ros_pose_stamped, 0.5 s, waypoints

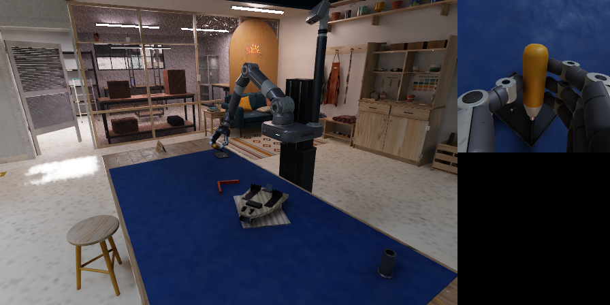R 282 -474 88, 55 18 -81, 54 -83 17, 28, tips 0 -26 175, 30 25 177, 0 25 178, -30 25 178. Base. Camera 1134 1188 690, -47 -82 -33, -86 50 -2
pose: {position: {x: 0.2819, y: -0.4742, z: 0.0877}, orientation: {x: -0.906, y: -0.295, z: -0.304, w: 0.003}}
gripper: {position: 0.0282}
thumb: {thumb_x: 0.0000, thumb_y: -0.0262, thumb_z: 0.1747}
index: {index_x: 0.0303, index_y: 0.0252, index_z: 0.1772}
middle: {middle_x: 0.0000, middle_y: 0.0252, middle_z: 0.1777}
ring: {ring_x: -0.0303, ring_y: 0.0253, ring_z: 0.1778}
base: {forward: 0.0000, left: 0.0000, turn_left: 0.000}

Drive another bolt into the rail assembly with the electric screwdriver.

pose: {position: {x: 0.2761, y: -0.4801, z: 0.0877}, orientation: {x: -0.906, y: -0.295, z: -0.305, w: 0.002}}
gripper: {position: 0.0136}
thumb: {thumb_x: 0.0000, thumb_y: -0.0025, thumb_z: 0.1649}
index: {index_x: 0.0303, index_y: 0.0128, index_z: 0.1729}
middle: {middle_x: 0.0000, middle_y: 0.0132, middle_z: 0.1745}
ring: {ring_x: -0.0303, ring_y: 0.0140, ring_z: 0.1747}
